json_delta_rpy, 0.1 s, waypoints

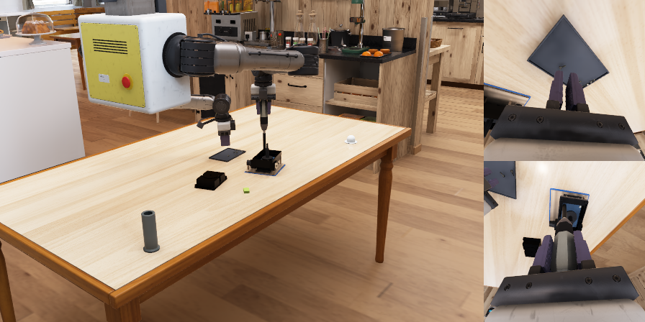R 547 -95 231, 1 -1 -100, 56 -83 1, 30. L 533 99 69, 9 2 -100, 76 64 8, 9. Base. Camera -1042 -1236 733, 74 58 -34, 61 -79 -3

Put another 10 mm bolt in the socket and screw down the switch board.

{"right": {"position": {"x": 0.4, "y": -0.2, "z": 1.8}, "rotation": {"roll": 0.1, "pitch": -0.3, "yaw": 0.8}, "grip": 0.00}, "left": {"position": {"x": 4.1, "y": 2.4, "z": -4.8}, "rotation": {"roll": -1.3, "pitch": 1.2, "yaw": 34.5}}, "base": {"forward": 0.0, "left": 0.1, "turn_left": 0.0}}
